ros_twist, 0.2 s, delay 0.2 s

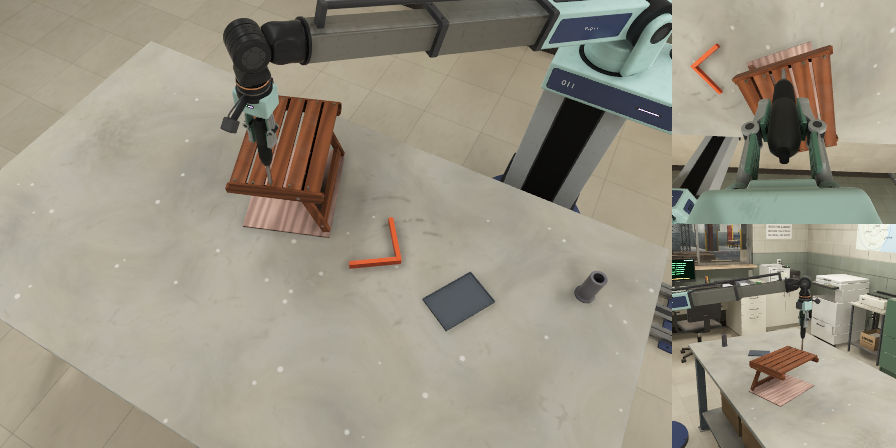R 793 -573 355, 0 0 -100, 12 -99 0, 30. Base. Camera 1379 -60 1177, -48 -27 -83, -50 87 0

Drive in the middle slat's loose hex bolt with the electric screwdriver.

twist: {linear: {x: 0.000, y: 0.000, z: -0.004}, angular: {x: 0.00, y: 0.00, z: 0.00}}
gripper: {position: 0.019}
cmd_vel: {linear: {x: 0.000, y: 0.000}, angular: {z: 0.00}}
